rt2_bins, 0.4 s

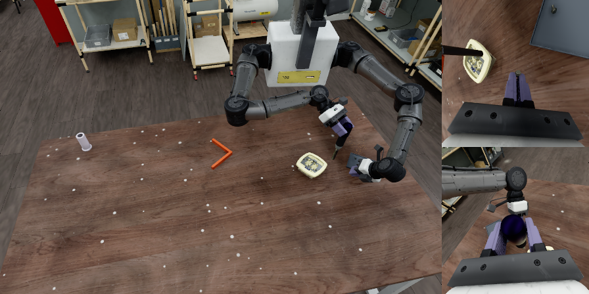R 502 98 1018, 69 58 -43, 64 -77 0, 37. L 574 170 835, -53 -35 -77, 31 76 -57, 3. Base. Camera 1287 -385 1824, -66 -1 -75, 1 100 -2

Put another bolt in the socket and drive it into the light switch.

0 127 131 128 128 128 129 181 122 117 130 173 178 206 255 128 128 128
